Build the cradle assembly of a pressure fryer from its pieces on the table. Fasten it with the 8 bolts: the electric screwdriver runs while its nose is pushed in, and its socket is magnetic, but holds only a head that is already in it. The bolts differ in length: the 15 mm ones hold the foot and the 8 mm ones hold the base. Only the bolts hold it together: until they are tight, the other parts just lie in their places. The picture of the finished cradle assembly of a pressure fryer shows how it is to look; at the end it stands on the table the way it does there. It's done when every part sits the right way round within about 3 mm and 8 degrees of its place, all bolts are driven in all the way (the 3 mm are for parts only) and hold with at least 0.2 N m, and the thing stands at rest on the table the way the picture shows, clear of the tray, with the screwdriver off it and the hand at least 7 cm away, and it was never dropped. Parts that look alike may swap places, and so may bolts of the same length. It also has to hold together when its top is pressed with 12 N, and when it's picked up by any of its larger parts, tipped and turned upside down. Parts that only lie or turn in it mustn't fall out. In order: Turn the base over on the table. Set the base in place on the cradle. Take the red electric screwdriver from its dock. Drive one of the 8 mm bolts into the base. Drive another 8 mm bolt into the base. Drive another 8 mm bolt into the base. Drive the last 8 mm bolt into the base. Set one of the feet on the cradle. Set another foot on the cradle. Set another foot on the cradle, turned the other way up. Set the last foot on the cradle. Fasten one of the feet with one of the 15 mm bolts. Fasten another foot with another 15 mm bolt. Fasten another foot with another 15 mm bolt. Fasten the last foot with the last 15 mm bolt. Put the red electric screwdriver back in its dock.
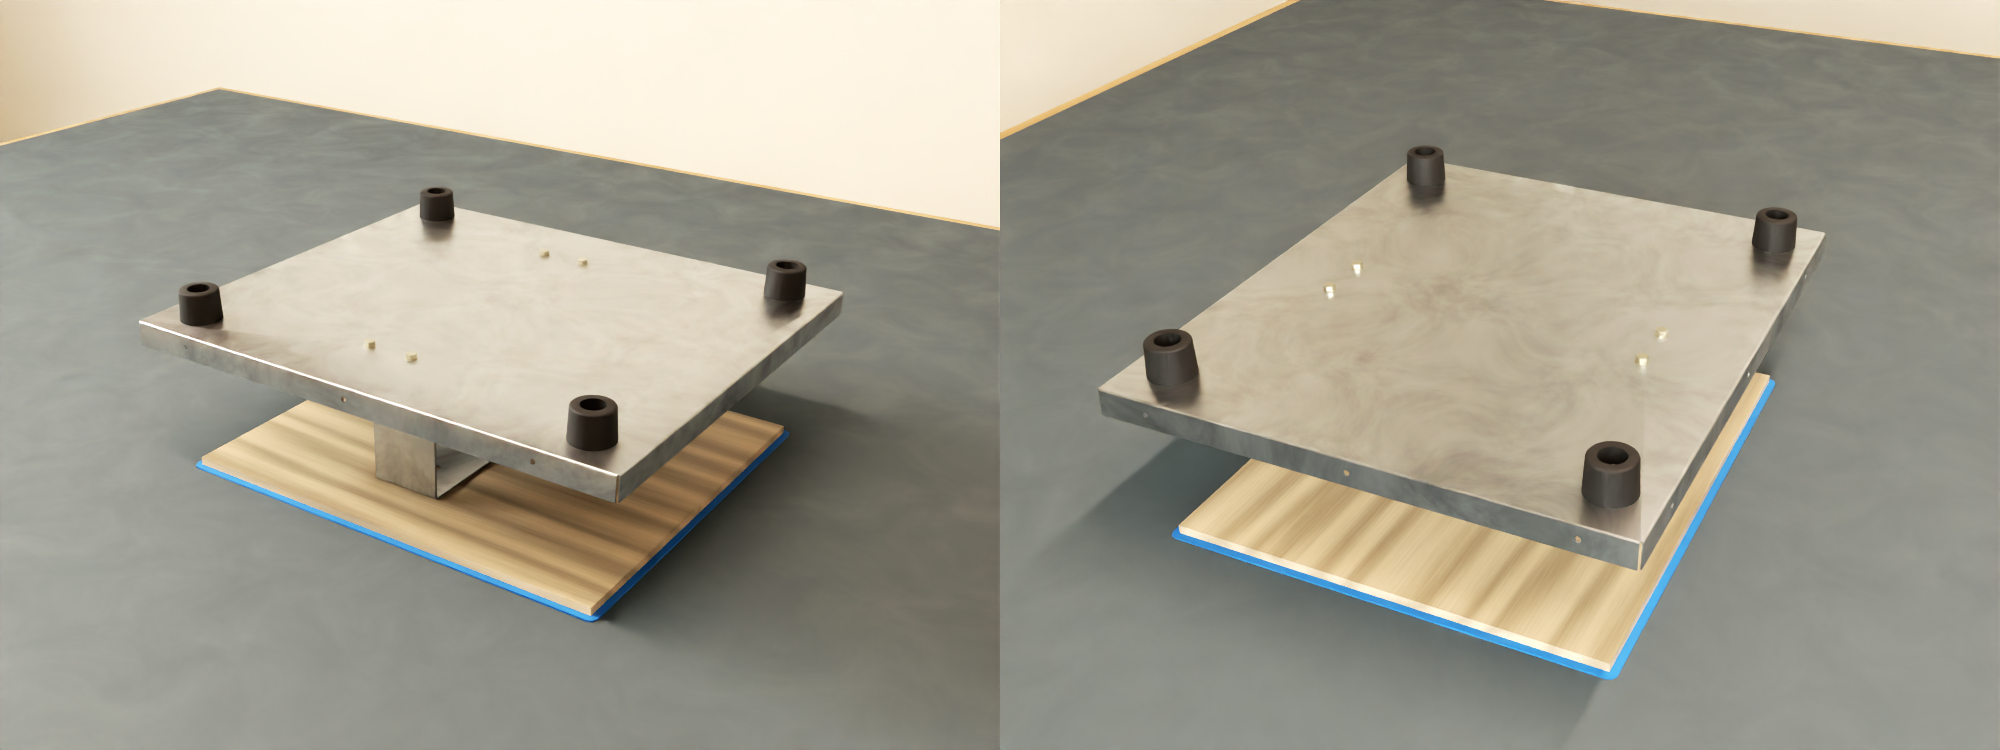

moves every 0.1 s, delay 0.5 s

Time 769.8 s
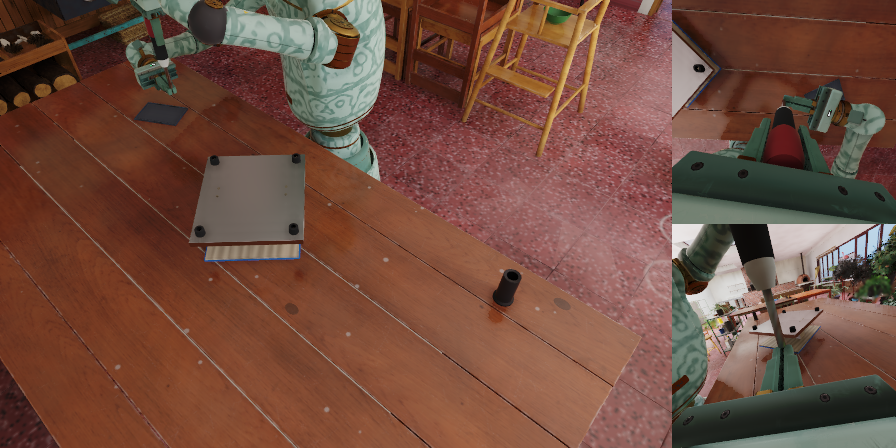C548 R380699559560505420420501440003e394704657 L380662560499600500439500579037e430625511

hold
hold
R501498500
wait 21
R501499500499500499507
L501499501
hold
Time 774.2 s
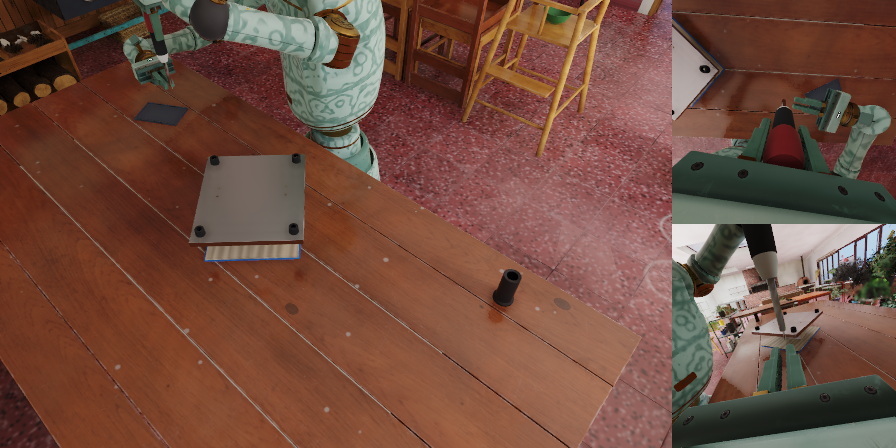C548 R376696569560504420420501440008e393701665 L382657555499600501439499580037e434622506

R499480550 L518500450
R499479551 L518499450
R498478550 L518498450
R498479546 L517498451e528504478
R499483538e507485518 L516501450
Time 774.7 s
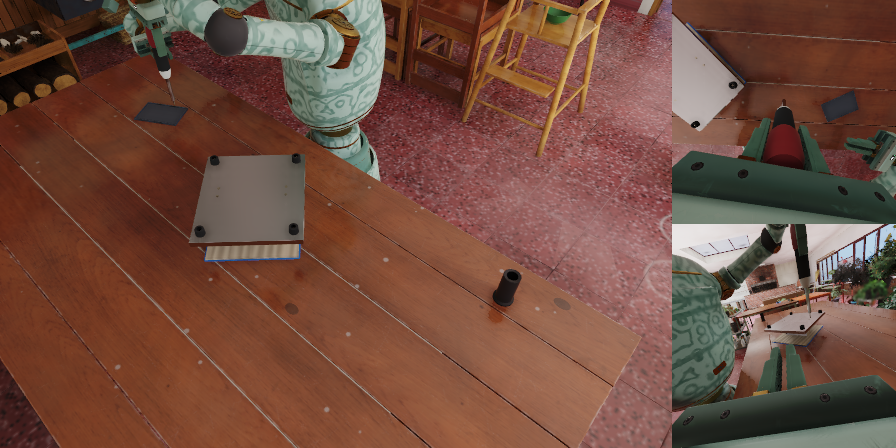C548 R373687594559504420420501441008e397695685 L389656531499600501439499579037e447622487

R499489527 L516505449
R500497514 L515510449
R500497506 L513509450
L515510452
L515510454
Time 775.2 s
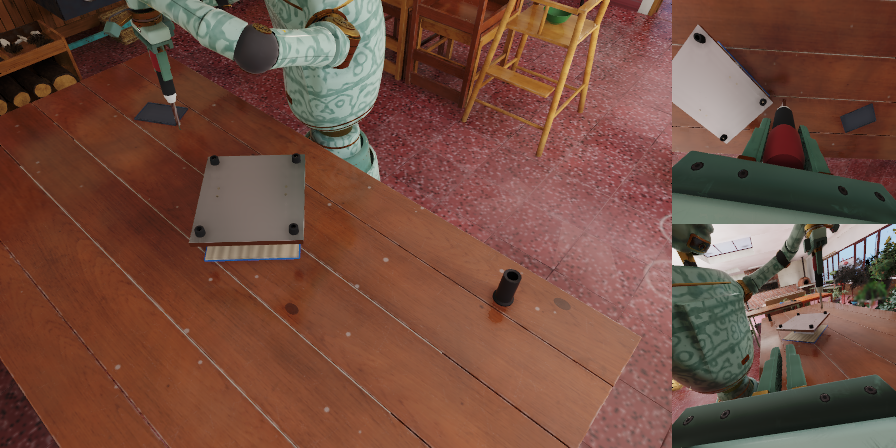C548 R371676619559504420420500441008e402684699 L398656504499600501439499580037e463624474

L514510453
L513510453
L514509452
L515509451
L515508454
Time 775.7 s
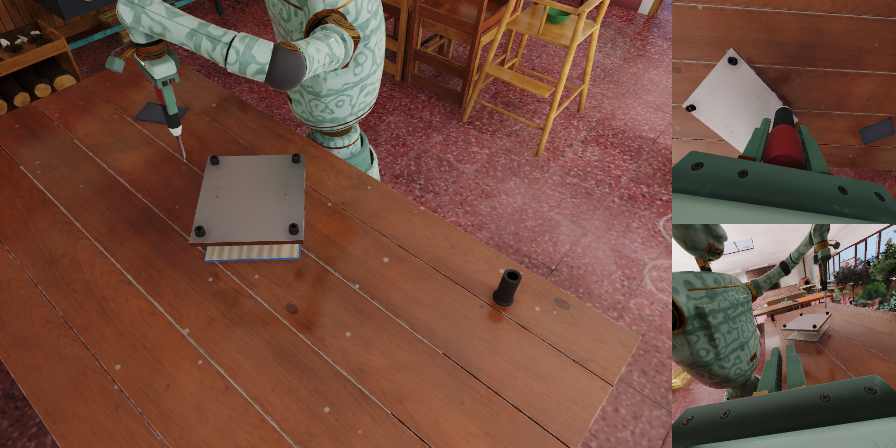C548 R371675625560504420420501440008e402683701 L405662480499600501439499580037e473628468

L515508459
L512507468
L508508480
L504507491
L502504497
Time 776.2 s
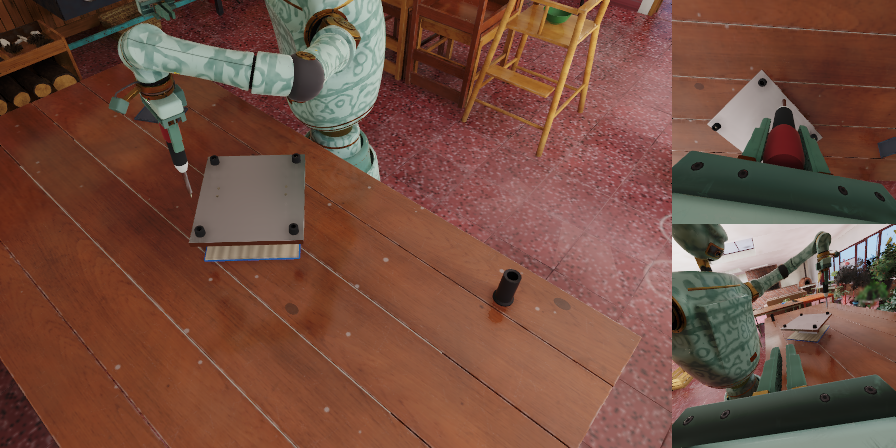C548 R371675625560504420420501440008e402683701 L412668455499600501439499580037e482632464

L501501500
L501500501
L501500501
L501500501
hold
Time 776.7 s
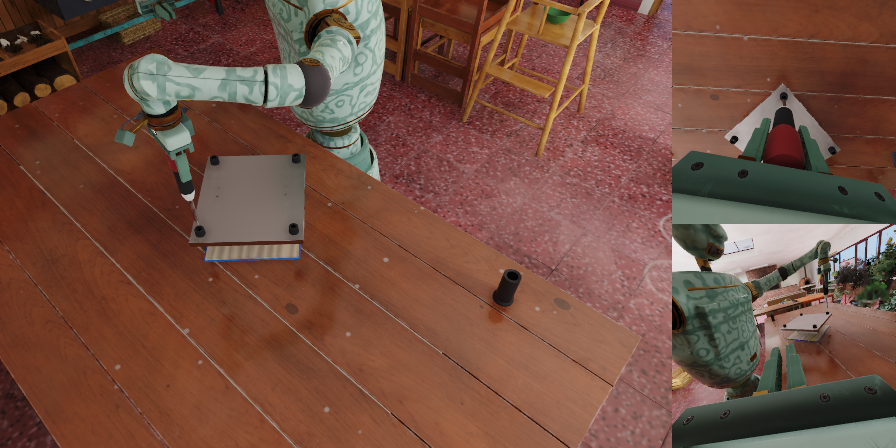C548 R371675625560504420420501440008e402683701 L417673440499600501439499580037e484634463

hold
hold
hold
hold
hold
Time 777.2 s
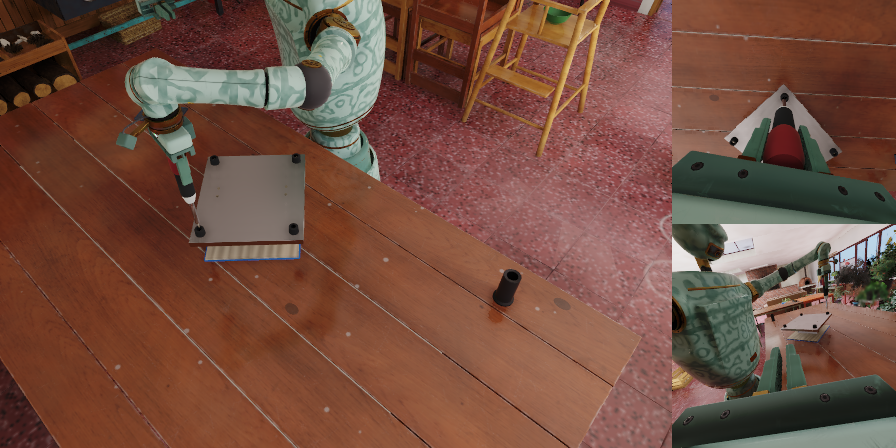C548 R371675625560504420420501440008e402683701 L417674440499600500439499579037e485635463

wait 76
L500501501
L499504502
L500505501
L501505500
L501504500
L500502501
L500500502
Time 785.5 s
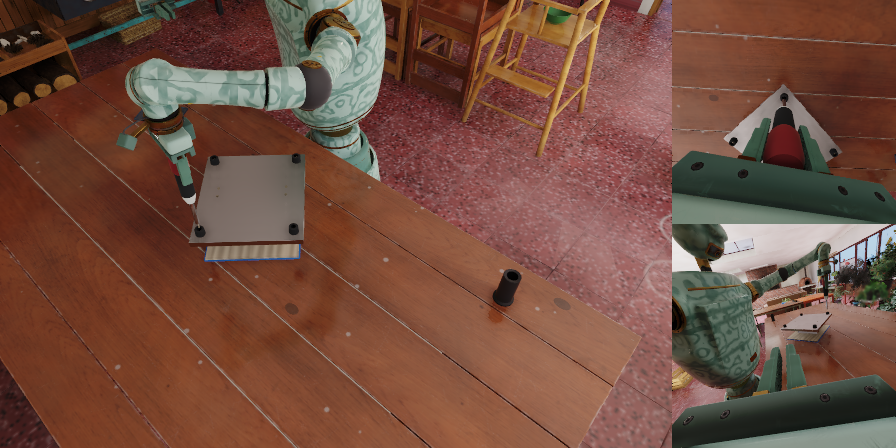C548 R371675625560504420420501440008e402683701 L417676440499600500439499579037e485635463

hold
L501499500
hold
L501500500
hold
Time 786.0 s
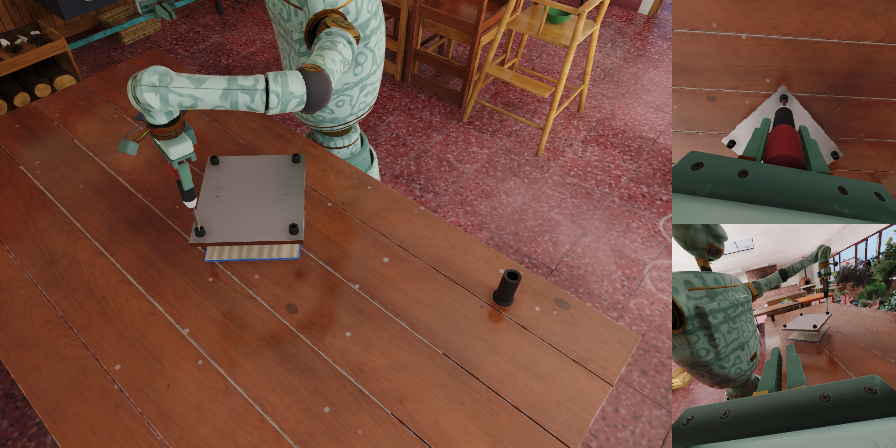C548 R371675625560504420420501440008e402683701 L417678441499600500439499579037e485637462

L501500501
hold
hold
hold
hold
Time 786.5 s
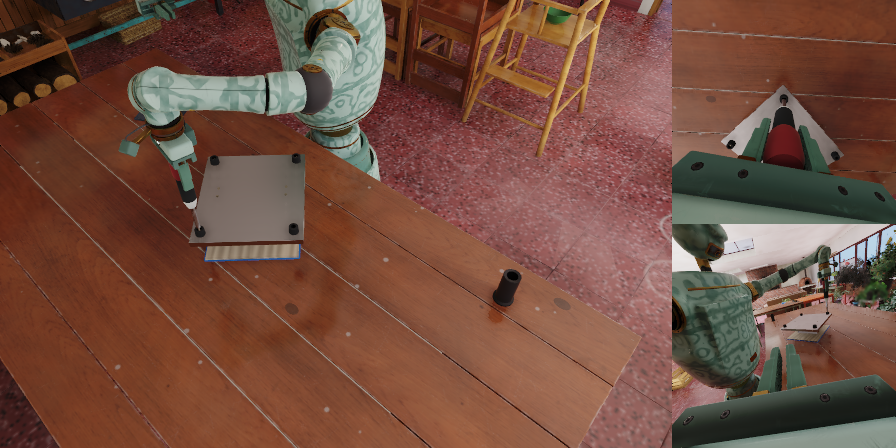C548 R371675625560504420420501440008e402683701 L417679440499600500439499579037e485637462

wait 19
L500500501
L499501501
L500502500
L500502499
L501501500
L502500500
hold
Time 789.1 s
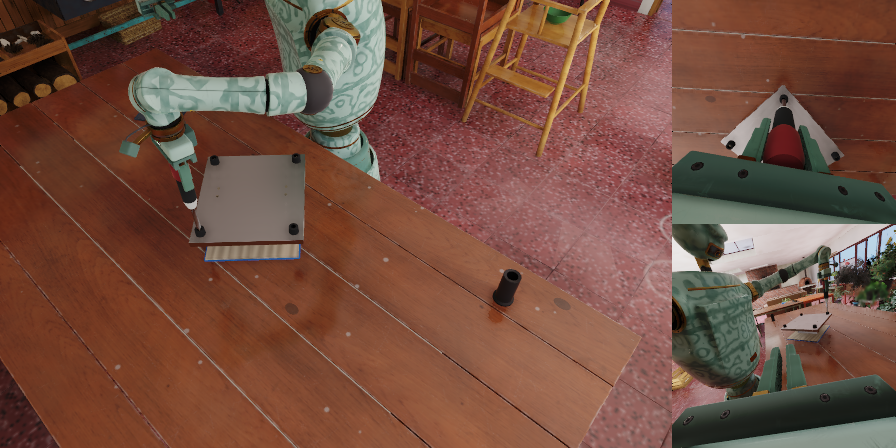C548 R371675625560504420420501440008e402683701 L417679440499600500439499579037e485637462

hold
hold
L501501501
L500501502
L499500501
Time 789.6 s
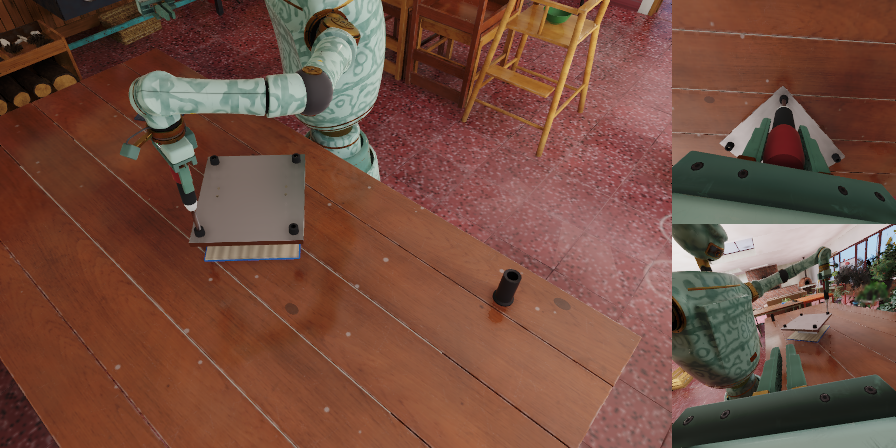C548 R371675625560504420420501440008e402683701 L417681440499600500439499579037e486638462

L499500500
L500500499
L501500499
L502501499
hold
L501501500
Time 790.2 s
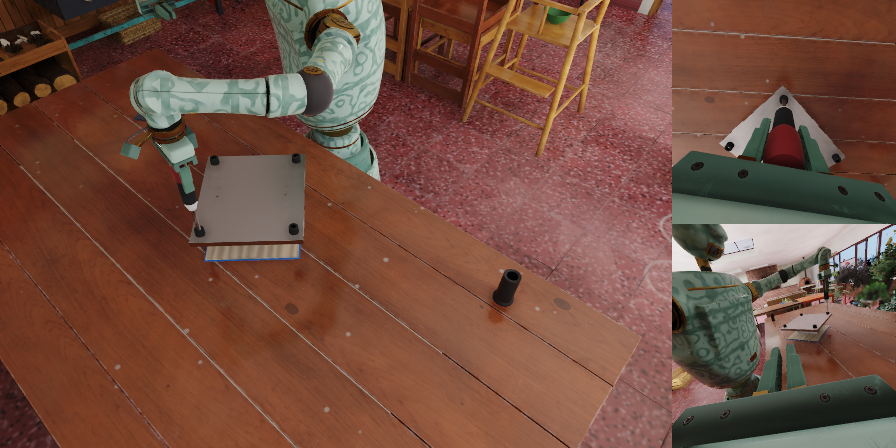C548 R371675625560504420420501440008e402683701 L417681441499600500439500579037e485638462

L500501500
hold
hold
hold
hold
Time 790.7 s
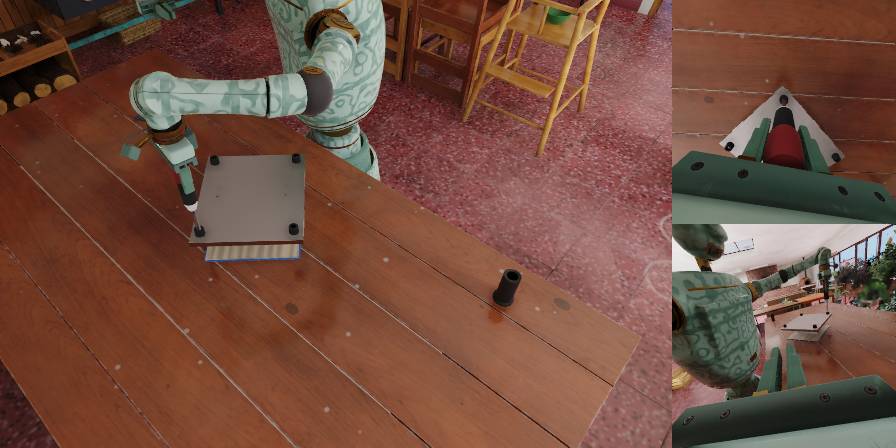C548 R371675625560504420420501440008e402683701 L417681440499600501439499580037e486638462

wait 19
L501500500
L501499500
hold
L500500501
L499500500
hold
L501500499
L502501499
L503501499
L503500501
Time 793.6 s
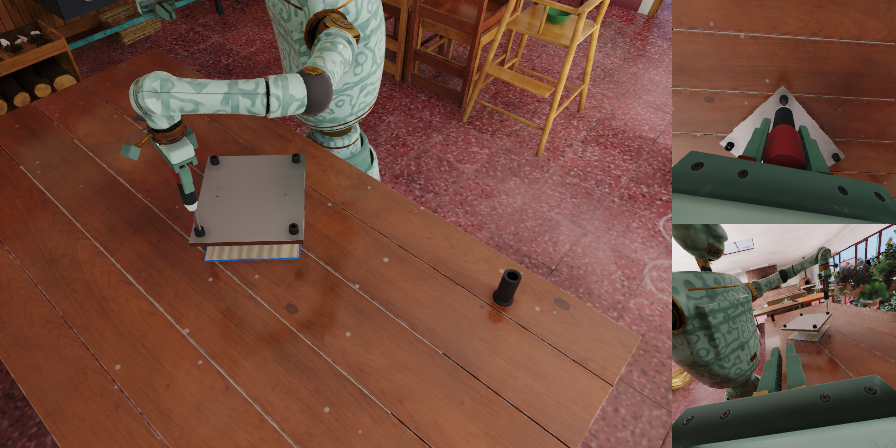C548 R371675625560504420420501440008e402683701 L417681440499600501439499579037e485638462

L501500502
L499500502
L499500501
L500500500
hold
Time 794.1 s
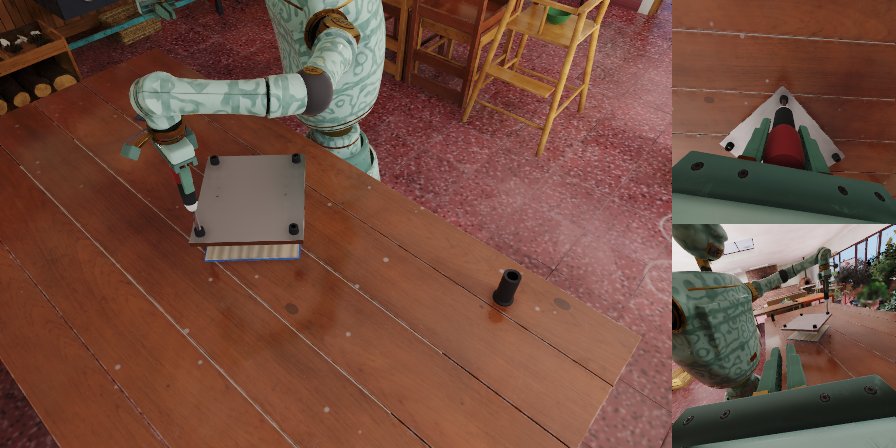C548 R371675625560504420420501440008e402683701 L417681440499600501439499580037e486638462

hold
hold
hold
hold
hold
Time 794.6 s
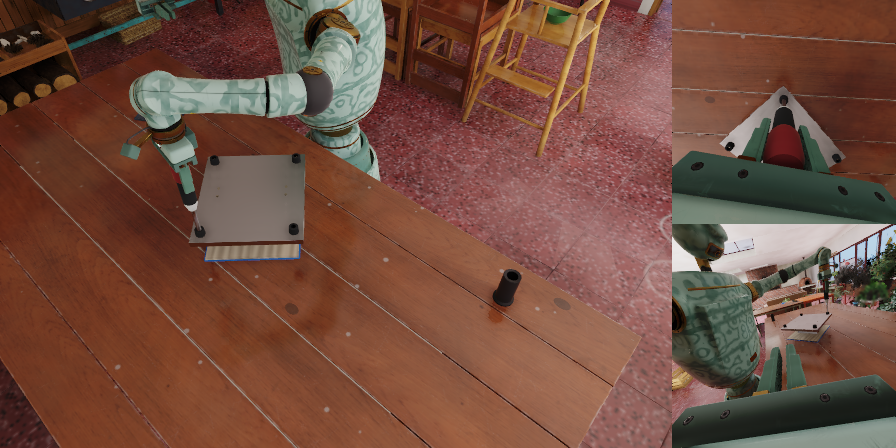C548 R371675625560504420420501440008e402683701 L417681440499600500439500579037e485638462

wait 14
L500501500
L500502500
L500503500
L501505500
L501505500
L501505499
hold
L500505500
hold
hold
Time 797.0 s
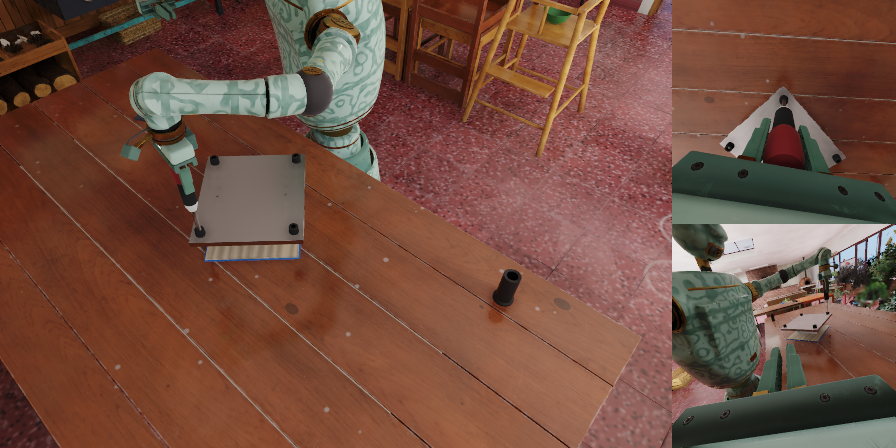C548 R371675625560504420420501440008e402683701 L417682440499600500439499579037e486638462

L501504499
hold
hold
L501504500
hold
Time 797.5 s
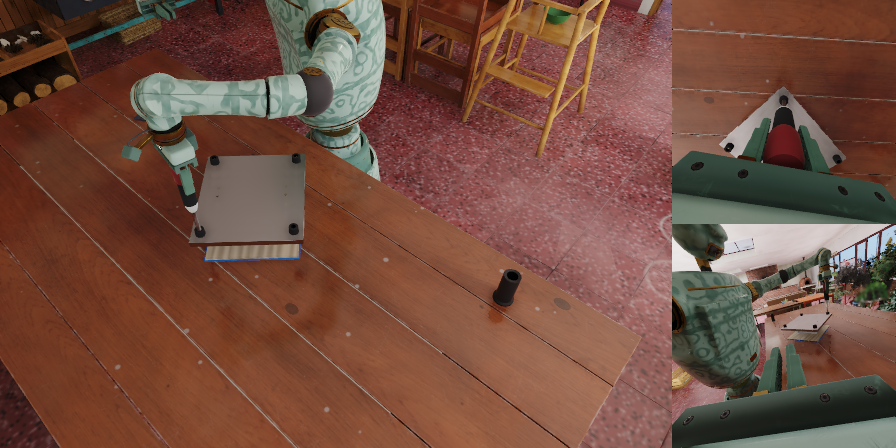C548 R371675625560504420420501440008e402683701 L417682440499600500439500579037e485638462

hold
hold
L500504499
hold
L501504499
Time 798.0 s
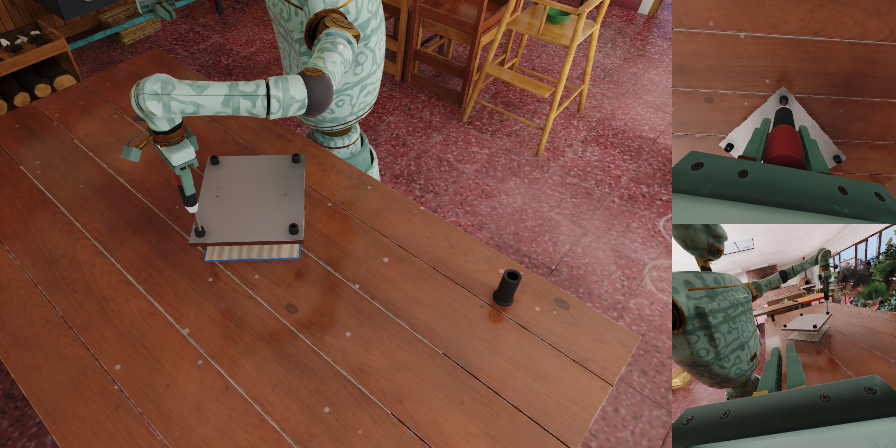C548 R371675625560504420420501440008e402683701 L417682440499600500439499580037e486639462

hold
L501505499
L500505500
hold
hold
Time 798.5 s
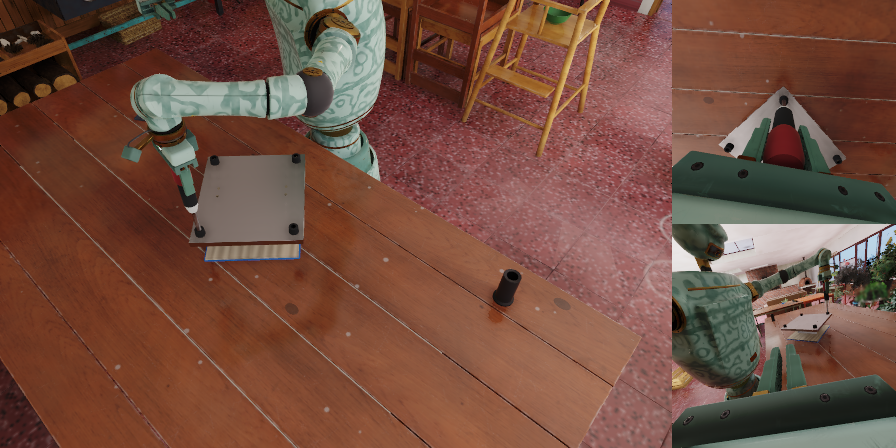C548 R371675625560504420420501440008e402683701 L417682440499600500439499579037e486639462

L500504499
hold
hold
hold
L501504499
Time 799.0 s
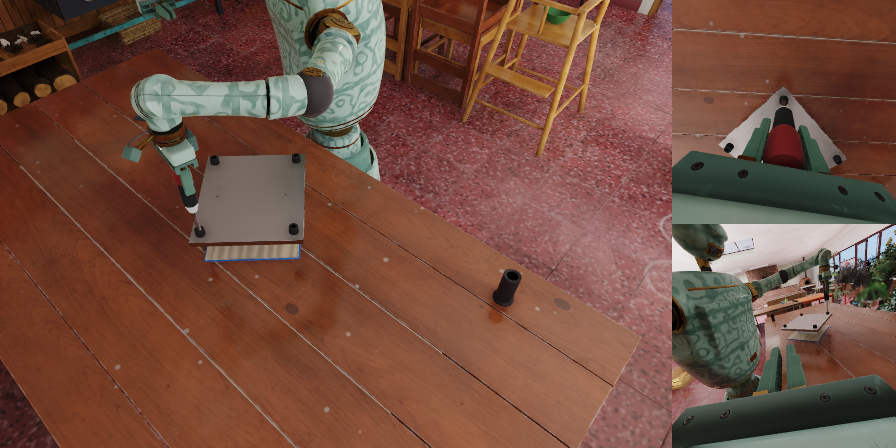C548 R371675625560504420420501440008e402683701 L417682440499600500439500579037e486639462

hold
L501505500
hold
L501505499
hold
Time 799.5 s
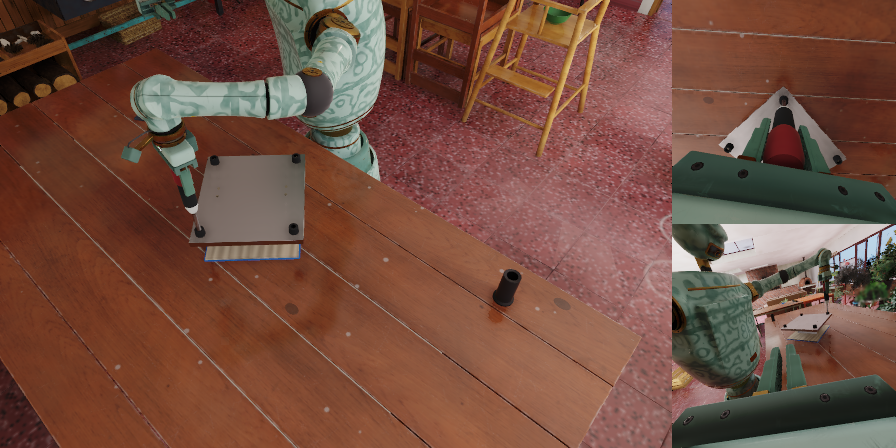C548 R371675625560504420420501440008e402683701 L417682440499600500439499579037e485639462

L500505499
L500505500
hold
L501505500
hold
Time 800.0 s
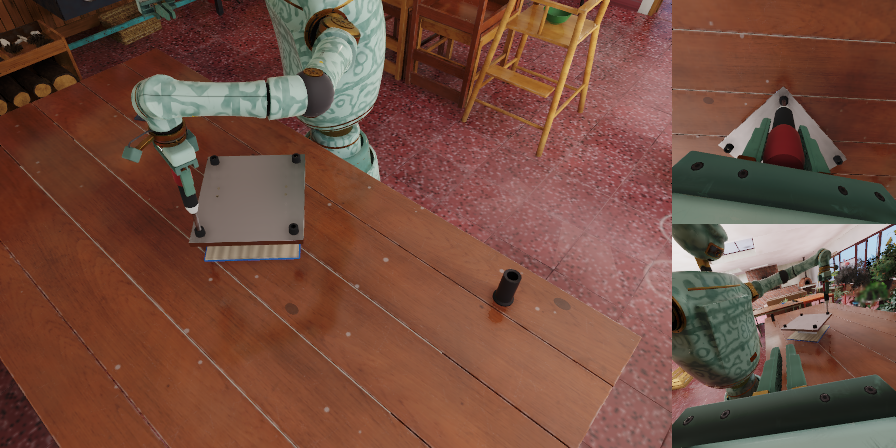C548 R371675625560504420420501440008e402683701 L417683440499600500439499580037e486639462

hold
hold
hold
hold
hold
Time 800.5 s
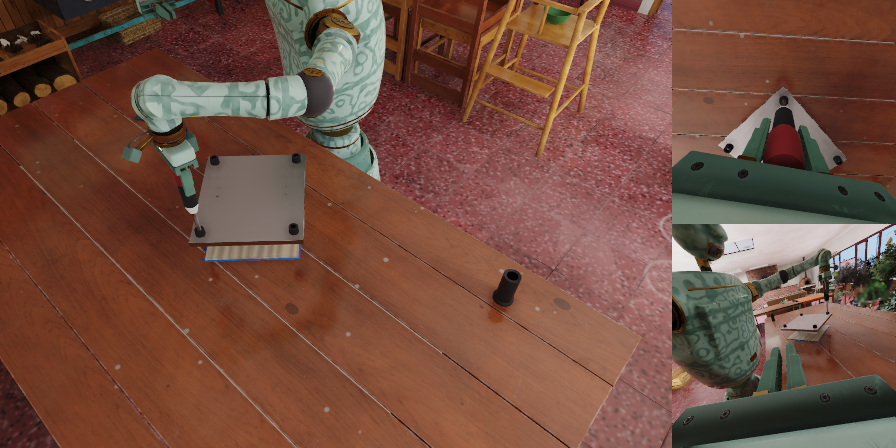C548 R371675625560504420420501440008e402683701 L417683440499600500439500580037e486639462

hold
hold
hold
hold
hold
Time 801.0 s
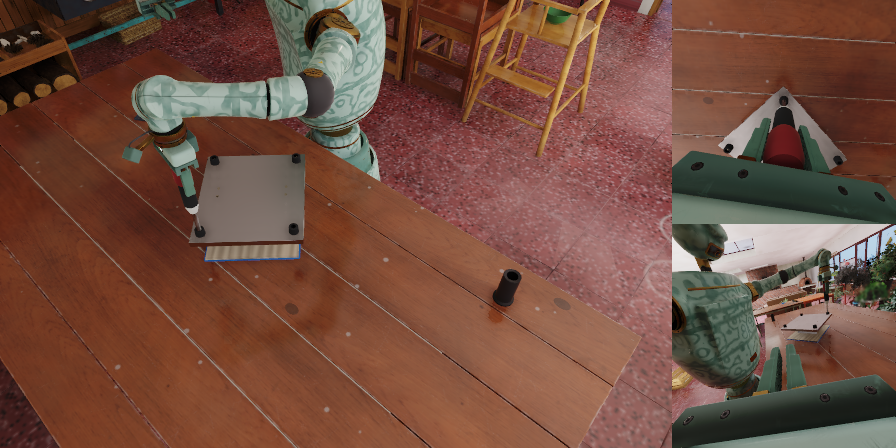C548 R371675625560504420420501440008e402683701 L417683440499600500439500580037e486639462

hold
hold
hold
hold
hold
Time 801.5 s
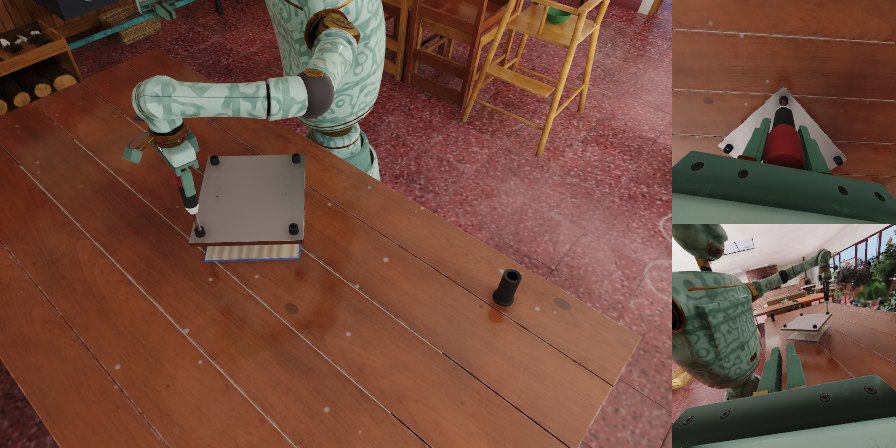C548 R371675625560504420420501440008e402683701 L417683440499600500439500580037e486639462

hold
hold
hold
hold
hold
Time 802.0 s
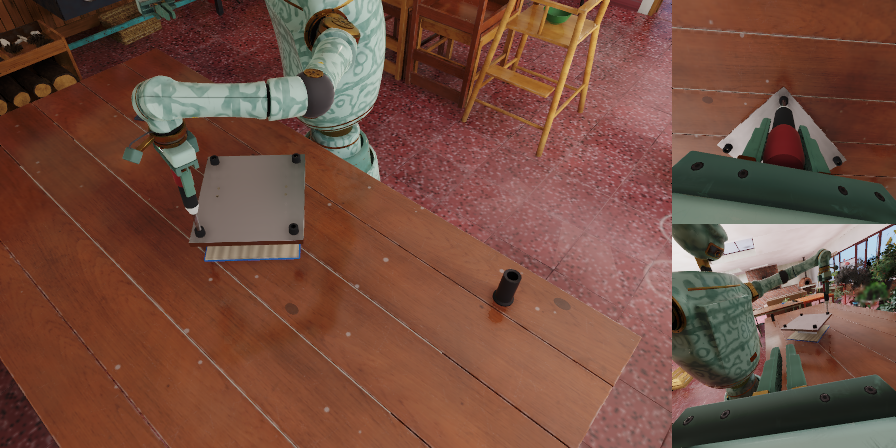C548 R371675625560504420420501440008e402683701 L417683440499600500439499579037e486639462

hold
hold
hold
hold
hold
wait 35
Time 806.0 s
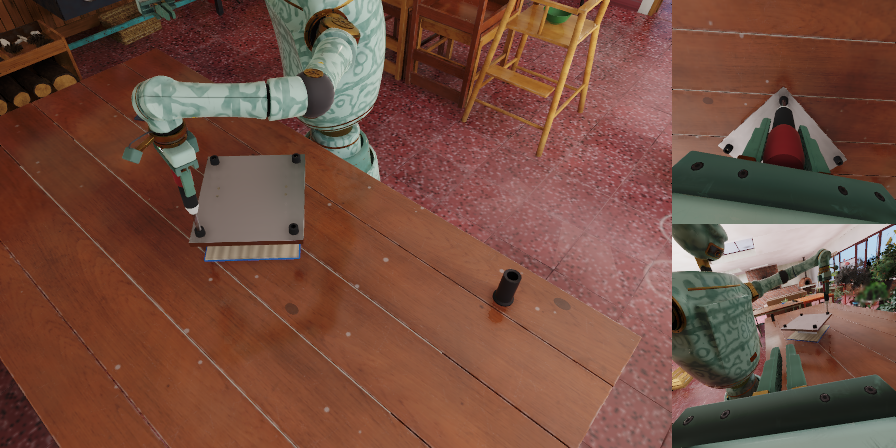C548 R371675625560504420420501440008e402683701 L417683440499600500439499580037e486639462

hold
hold
hold
hold
hold
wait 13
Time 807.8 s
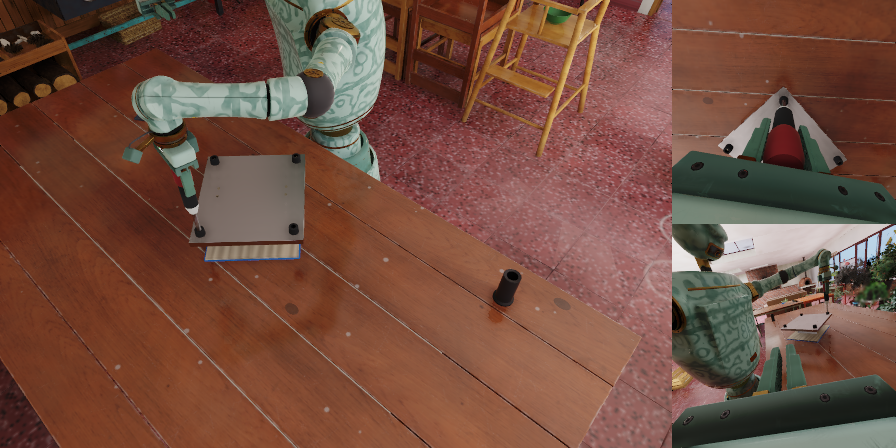C548 R371675625560504420420501440008e402683701 L417683440499600500439499580037e486639462

hold
hold
hold
hold
hold
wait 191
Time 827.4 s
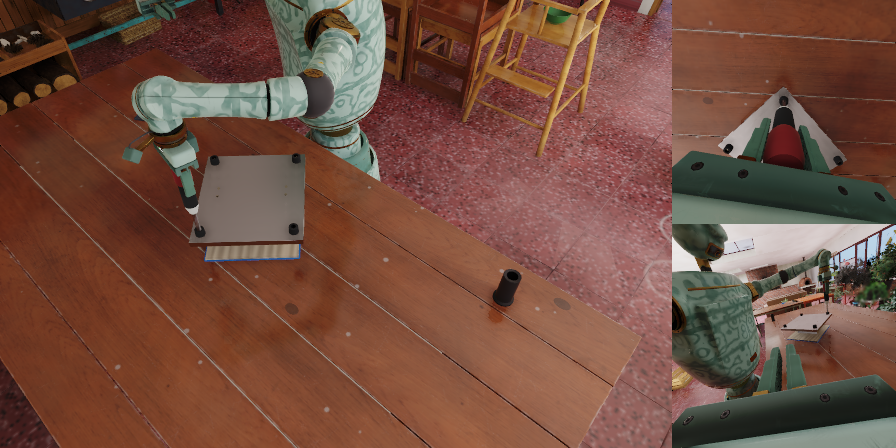C548 R371675625560504420420501440008e402683701 L417683440499600500439499580037e486639462

hold
hold
hold
hold
hold
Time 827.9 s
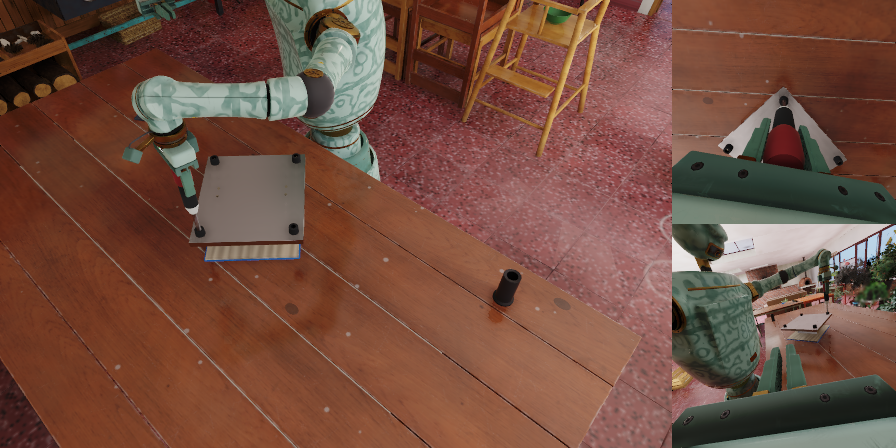C548 R371675625560504420420501440008e402683701 L417683440499600500439499580037e486639462

hold
hold
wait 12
L501499500
L501495500
L501491500
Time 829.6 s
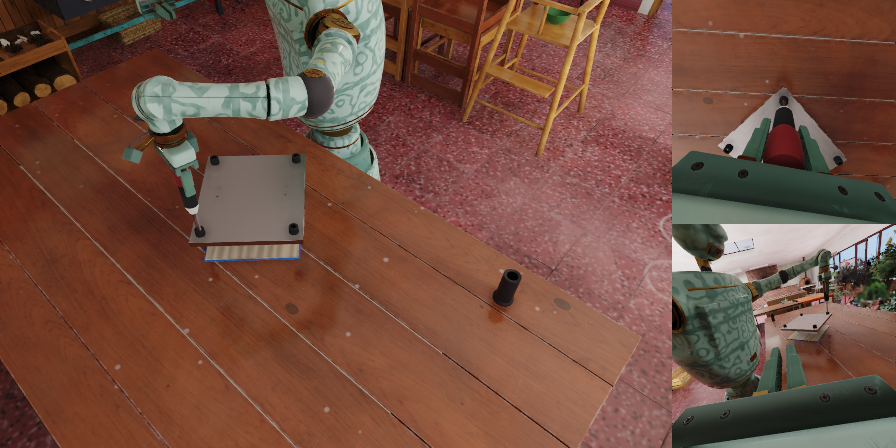C548 R371675625560504420420501440008e402683701 L417683440499600500439499580037e486639462

L501486500
L501478500
L500474501
L499477500
R500500500 L499483500
L500490500
hold
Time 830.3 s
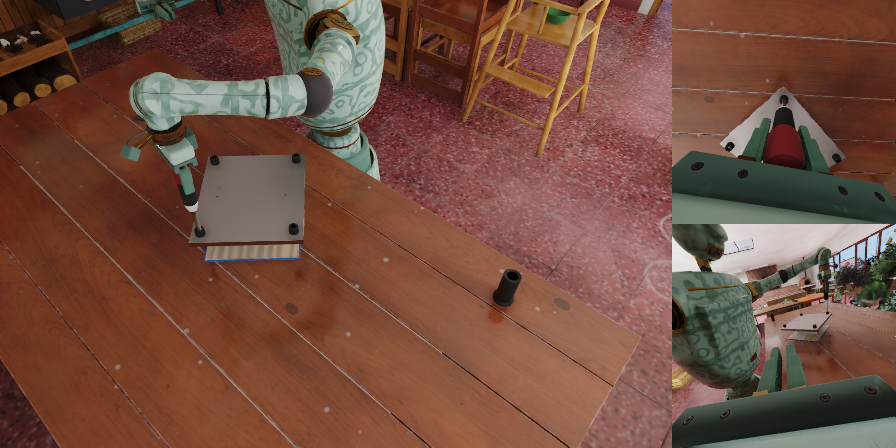C548 R371675625560504420420501440008e402683701 L417680440499600501439499580037e486638462

L501498500
hold
hold
hold
B499501503
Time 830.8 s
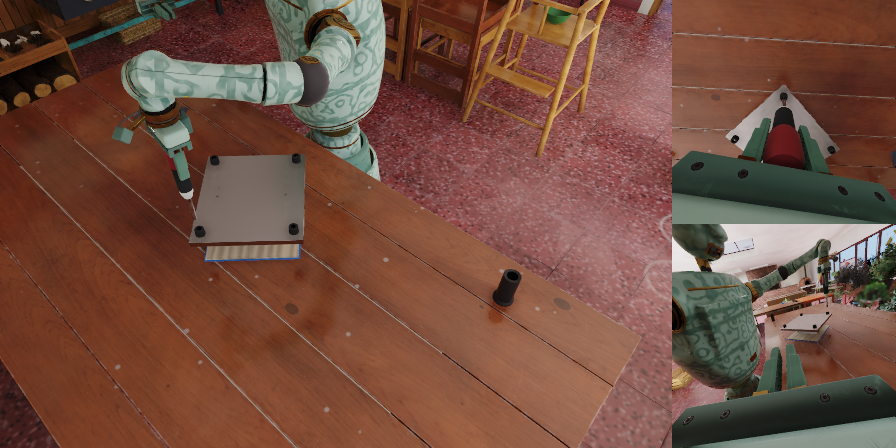C548 R371675625560504420420501440008e402683701 L417671440499600500439499580037e484633464

B496505513
B492510525
B488515538
B484519549
B480522559
B478525566
B476527573
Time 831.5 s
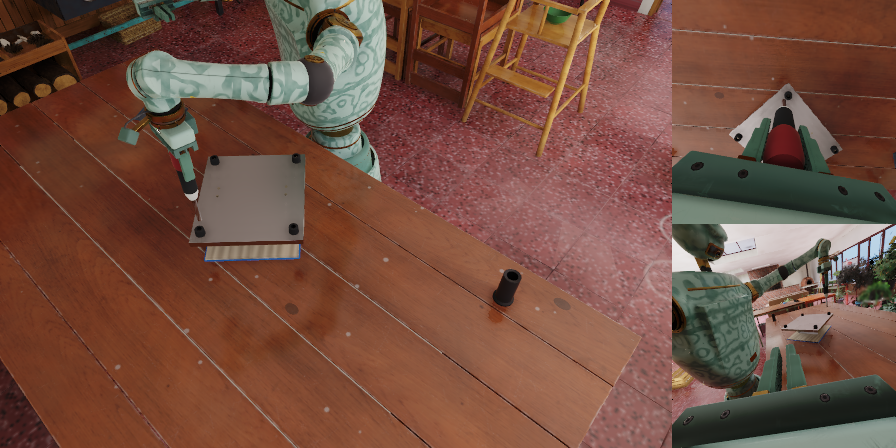C548 R372675619563504422422501437008e401683696 L425671436500600500437500577037e491633462

B474528578
B473529579
B473529577
B475528574
B477526569
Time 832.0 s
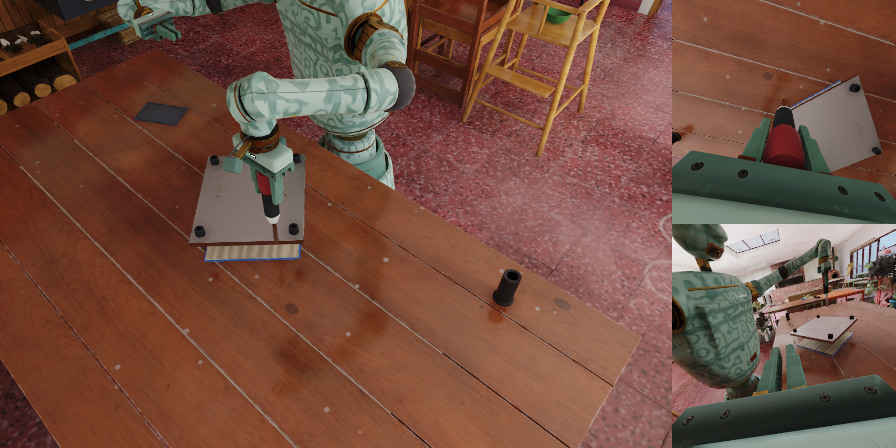C548 R385675589577504436436501423008e398683674 L471671419499600500423499564037e525633458

B479524563
B482520553
B486516542
B490512530
B495507517
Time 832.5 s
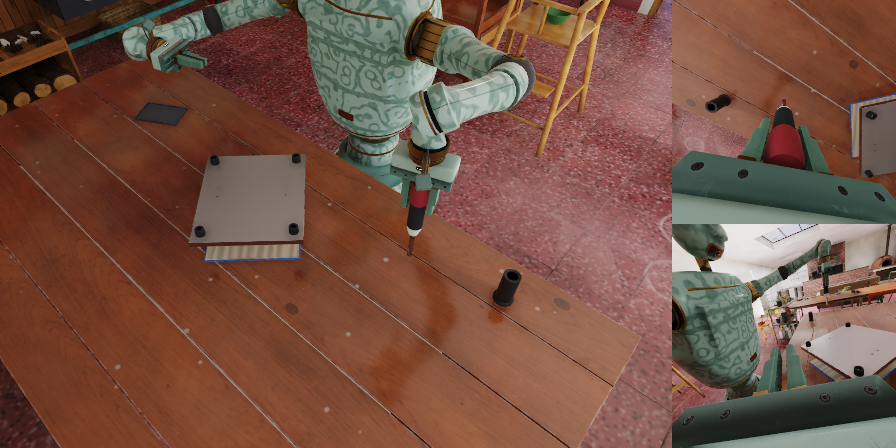C548 R412674551592504460460501408008e401683636 L542671412499600500408499540037e584633464

hold
hold
hold
hold
hold
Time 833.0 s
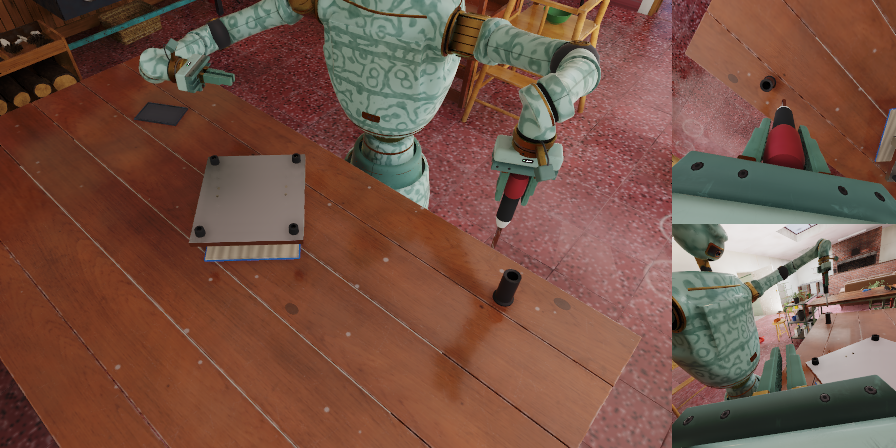C548 R432674533597504475475501403008e408683612 L583671417499600500403499524037e619633476

hold
hold
hold
hold
hold
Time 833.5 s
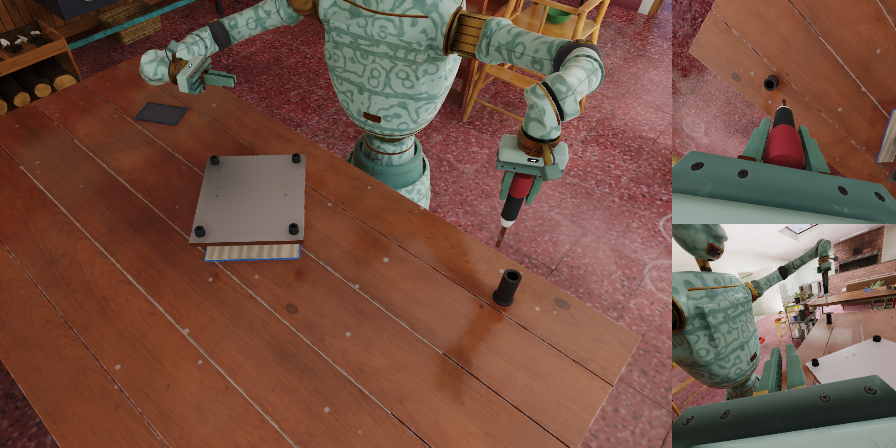C548 R433675532597504475475501403008e409683611 L584671417499600500403499524037e621633477

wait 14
L504497498
L510497493
L518501486
L524506481
L521514482
L514520487
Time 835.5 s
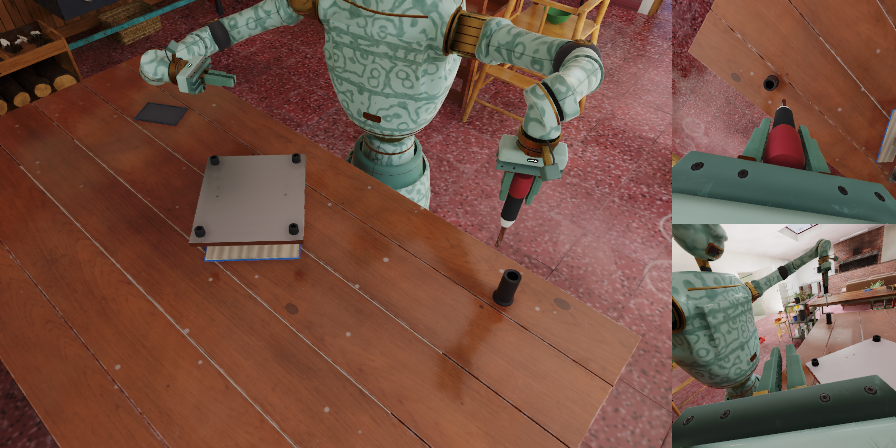C548 R432675533597504475475501403008e409683611 L584671417499600500403499524037e621633477

L507519494
L502514499
L500507501
L500501501
hold
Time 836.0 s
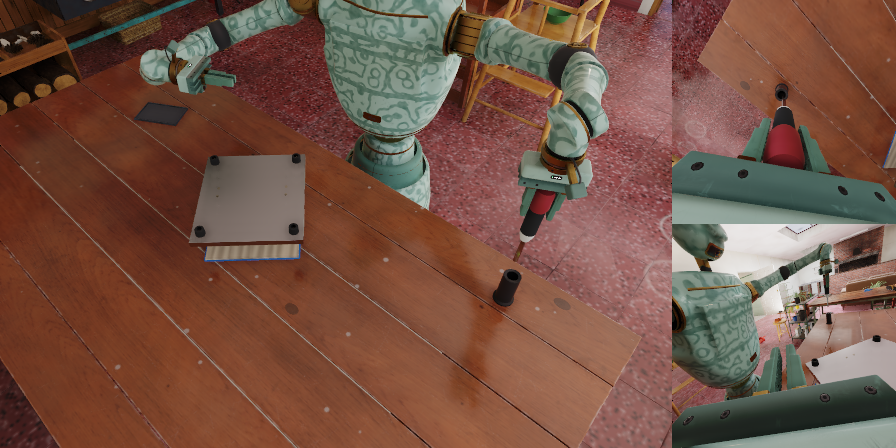C548 R432675532597504475475501403008e409683611 L594676408499600500403499524037e618635475

hold
hold
L500498501
hold
hold
hold
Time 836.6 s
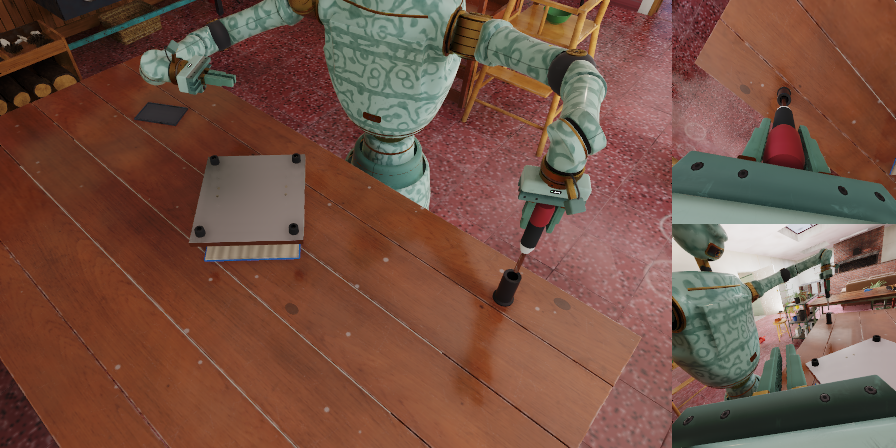C548 R432675533597504475475501403008e409683611 L594681408499600500403499524037e619637475

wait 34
L500499501
L500503502
L500508503
L500512503
L500514502
L500519502
L501524502
L502527502
L501526501
L500523501
